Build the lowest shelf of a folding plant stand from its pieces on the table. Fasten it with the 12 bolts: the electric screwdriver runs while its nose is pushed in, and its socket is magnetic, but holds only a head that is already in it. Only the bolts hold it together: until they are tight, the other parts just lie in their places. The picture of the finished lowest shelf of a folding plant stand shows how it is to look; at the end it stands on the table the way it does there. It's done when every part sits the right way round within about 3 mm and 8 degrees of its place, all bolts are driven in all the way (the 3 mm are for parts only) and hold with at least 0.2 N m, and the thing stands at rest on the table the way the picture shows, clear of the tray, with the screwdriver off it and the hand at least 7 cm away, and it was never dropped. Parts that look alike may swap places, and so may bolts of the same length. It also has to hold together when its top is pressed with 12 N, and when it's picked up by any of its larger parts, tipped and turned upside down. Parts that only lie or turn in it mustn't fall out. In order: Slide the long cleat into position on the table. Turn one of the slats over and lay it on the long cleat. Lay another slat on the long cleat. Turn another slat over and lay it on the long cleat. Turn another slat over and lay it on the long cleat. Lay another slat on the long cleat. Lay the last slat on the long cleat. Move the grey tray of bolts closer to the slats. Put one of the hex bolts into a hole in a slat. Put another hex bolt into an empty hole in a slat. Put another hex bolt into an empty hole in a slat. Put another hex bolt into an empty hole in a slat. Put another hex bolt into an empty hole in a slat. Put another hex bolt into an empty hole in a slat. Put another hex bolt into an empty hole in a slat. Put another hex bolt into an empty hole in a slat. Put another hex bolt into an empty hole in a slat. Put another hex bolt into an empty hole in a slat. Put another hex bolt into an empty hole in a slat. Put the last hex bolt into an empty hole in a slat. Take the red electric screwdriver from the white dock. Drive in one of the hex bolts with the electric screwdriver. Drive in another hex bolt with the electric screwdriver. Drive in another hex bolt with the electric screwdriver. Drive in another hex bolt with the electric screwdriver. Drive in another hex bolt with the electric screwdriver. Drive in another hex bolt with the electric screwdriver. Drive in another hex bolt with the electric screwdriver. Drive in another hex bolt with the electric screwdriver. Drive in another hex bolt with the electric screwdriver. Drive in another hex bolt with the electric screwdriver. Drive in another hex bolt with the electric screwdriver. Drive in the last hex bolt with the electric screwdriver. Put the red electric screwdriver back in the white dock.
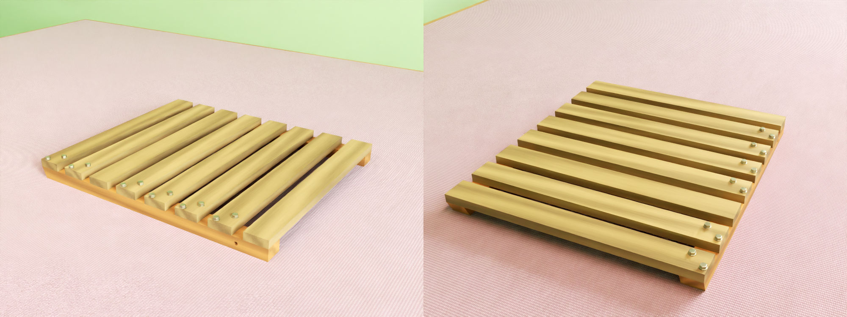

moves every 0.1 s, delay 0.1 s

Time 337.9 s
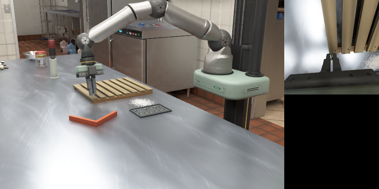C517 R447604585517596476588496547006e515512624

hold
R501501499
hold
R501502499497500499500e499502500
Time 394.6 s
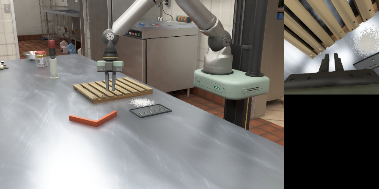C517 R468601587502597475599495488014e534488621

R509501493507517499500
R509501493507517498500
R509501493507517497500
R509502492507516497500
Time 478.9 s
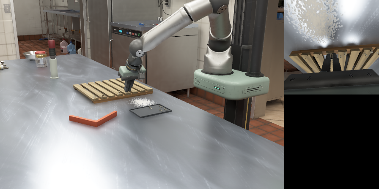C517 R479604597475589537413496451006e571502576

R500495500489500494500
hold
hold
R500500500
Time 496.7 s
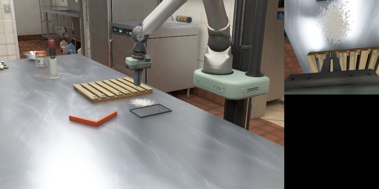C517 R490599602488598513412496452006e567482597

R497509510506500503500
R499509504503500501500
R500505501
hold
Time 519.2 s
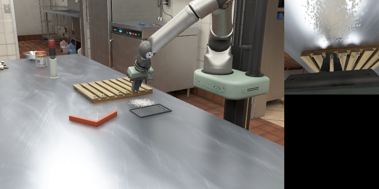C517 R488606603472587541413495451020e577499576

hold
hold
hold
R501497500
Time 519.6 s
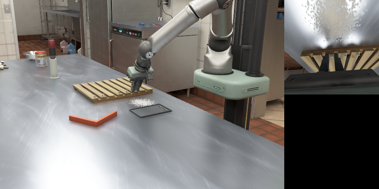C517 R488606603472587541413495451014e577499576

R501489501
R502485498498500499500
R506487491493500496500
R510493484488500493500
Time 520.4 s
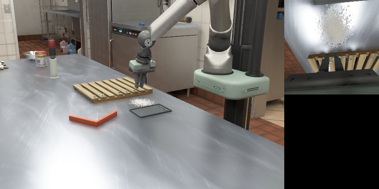C517 R493600596482595524413495452014e574486589

R513504483485500491500
R513503483485500491500
R513502482484500491500
R513502482484500491500
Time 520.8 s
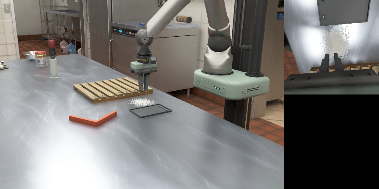C517 R499601586497600499412497453014e567481598

R512502484485500491500
R512501484485500491500
R512499483484501491500
R513498483484500491500
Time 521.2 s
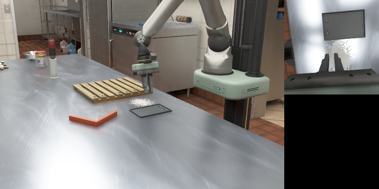C517 R505601579510597476412498453014e560479606

R513499483485500491500
R512500483485500491500
R512502483485500491500
R511504484485500491500
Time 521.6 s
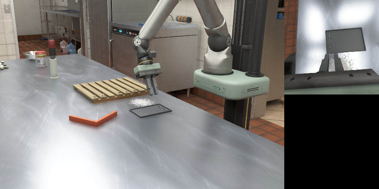C517 R510600571522586455411499454014e553480611

R511508484485500492500
R510511486487500493500
R509510489490500494500
R505507493493501496500
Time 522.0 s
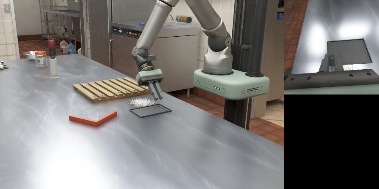C517 R515603564532571438411500454014e543486611

R502503497
R501500499499500499500
hold
hold
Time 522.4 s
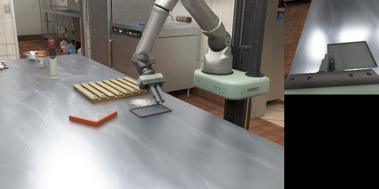C517 R516605562534566433411500455014e540489611

hold
hold
hold
hold
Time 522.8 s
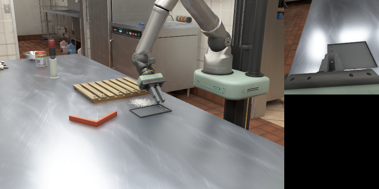C517 R516605562535566433411501455014e540489611

hold
hold
hold
hold
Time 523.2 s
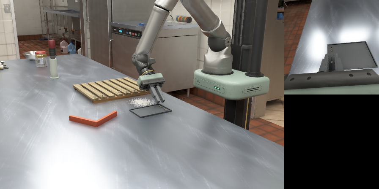C517 R516605562535566433411501455014e540489611

hold
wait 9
R501501498
R504501493500499500500e503501493
R507501488500498500500
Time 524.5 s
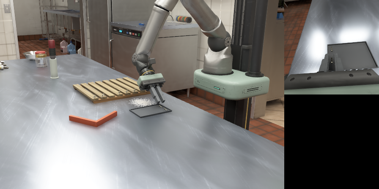C517 R517605562535566433411501454014e540489611

R508502486500498500500
R508503487500498500500
R506505490
R503506494
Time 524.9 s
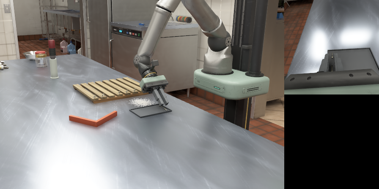C517 R520606556537566434412501452014e541490608

R501505496
R501503497500500500496
R500502499
R499501500
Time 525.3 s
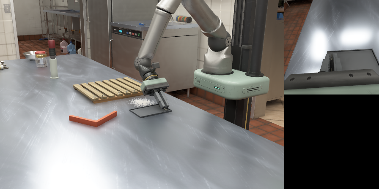C517 R521608554537566434412501452010e541491606

R499501500
R499501499
R499503500
hold
R500503500
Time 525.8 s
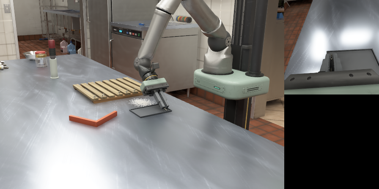C517 R521608554537565434413501452010e540492606

R500503500500500501500
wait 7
R499503500501500501497
R499503500501500501504
R500503500500500501490
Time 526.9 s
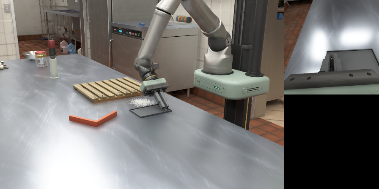C517 R521608554537565434413501451010e540492606

hold
hold
R498503499501500500497
R499503500501500500500
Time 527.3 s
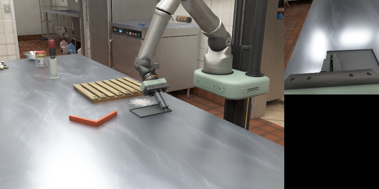C517 R521608554537565434413500451006e540492606

hold
R500503500501500501507
hold
hold
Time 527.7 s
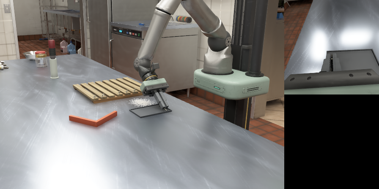C517 R521608554537565434413500451006e540492606

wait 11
R499498501
R499490502502501501500
R497481509505501503500
R492477520510500506500
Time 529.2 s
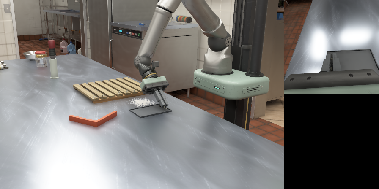C517 R520605555536567435412500452006e542490607

R488480529514500509500
R487486532516500510500
R486492533517500509500
R486497534517500509500
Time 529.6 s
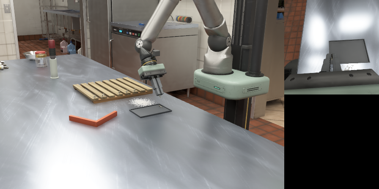C517 R515598567525583451412499452006e552479611

R487499534517500510500e520491498
R488500534517501510500
R487500533517501510500
R487500533517500510500
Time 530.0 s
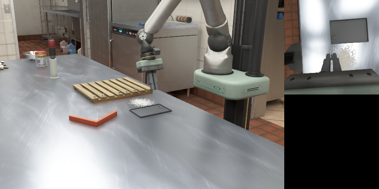C517 R509598582512596473412498453006e561475612

R488500532517500510500
R487500532517501510500
R486500533517500510500
R486502533517500510500
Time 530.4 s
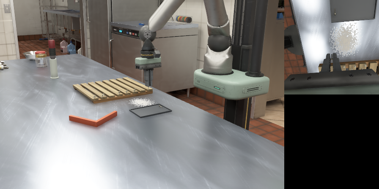C517 R503598597497600498412496452006e567474609

R488503531516501509500e512511475
R489502527515501508500
R492504521511500506500
R496509512506500503500
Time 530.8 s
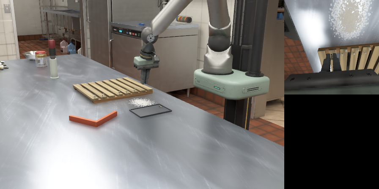C517 R499599608485597518412496452006e572478600

R499509506503500502500
R500505502
hold
hold
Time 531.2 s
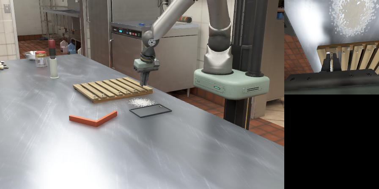C517 R497602612482595524413495452006e572481596

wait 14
R501502500
R501505500
R500505501
R499504501
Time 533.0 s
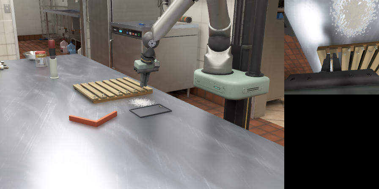C517 R498604612482595524412495452006e571481595

R500503500
R500502500
hold
R500502501
hold
R499502501501500500500
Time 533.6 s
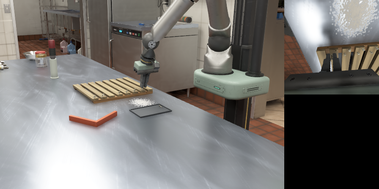C517 R498604612482595524413495452006e570482595

R500503501506500502500
R501503500510500505500
R501502499513500508500
R501501499512500507500
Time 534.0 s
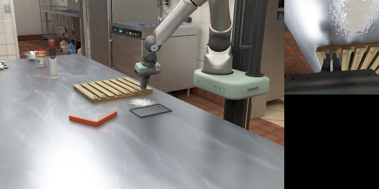C517 R497606612477591533413495451006e574486589

R501500499508500504500
R500500499
hold
hold
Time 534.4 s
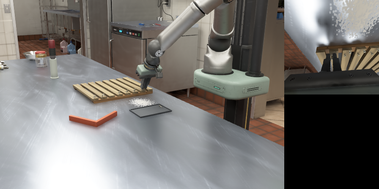C517 R498606612472586542413496451006e581493580

hold
hold
hold
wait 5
R500500500500500500514
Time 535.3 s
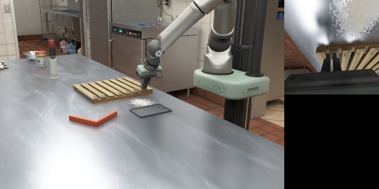C517 R498606612472586542413496451006e581493580

R500500500500500500508
hold
hold
R500497500
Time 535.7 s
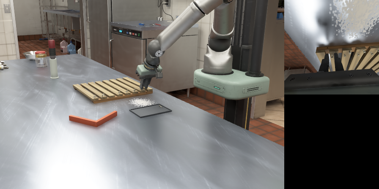C517 R498606612472586542413496451014e581493580

R500489500
R502485496497500499500
R504488489491499495500
R505493485487499492500
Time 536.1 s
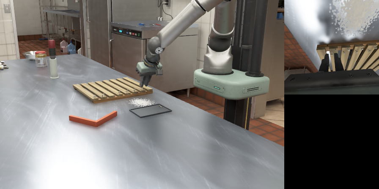C517 R498602611472587540413495451014e583490582

R505499483486499492500
R506503482486499491500
R505504482485499491500
R505503482484499491500
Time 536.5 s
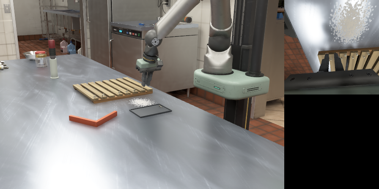C517 R501601603484596521413496450014e576480595

R506502482485499491500
R506502483485499490500
R506503482485499490500
R505503483485500491500
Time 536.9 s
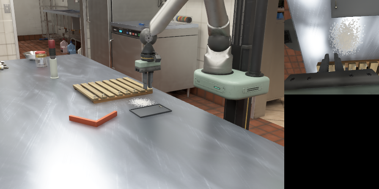C517 R503601595497600498414497450014e566476606

R506502483485500491500
R506500483485499490500
R506499483485499490500
R505499483485499491500
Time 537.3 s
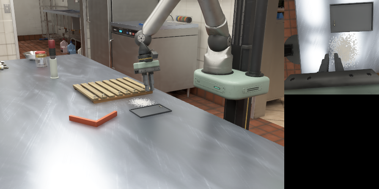C517 R506601587512596476414498450014e557476612

R505499483485499491500
R505500483485499490500
R506501483485499490500
R506504483485499490500
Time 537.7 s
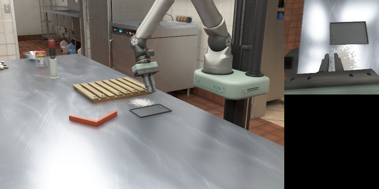C517 R508600580525586456414499449014e548480615

R506508483486499490500e475520498
R504510485488499492500
R504509489490500494500
R502506494493500496500
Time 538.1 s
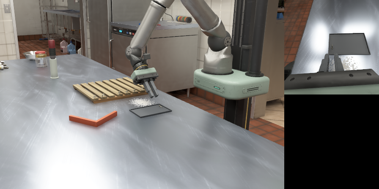C517 R511603573537571440415500447014e538487615

R501503497497500498500
hold
hold
hold
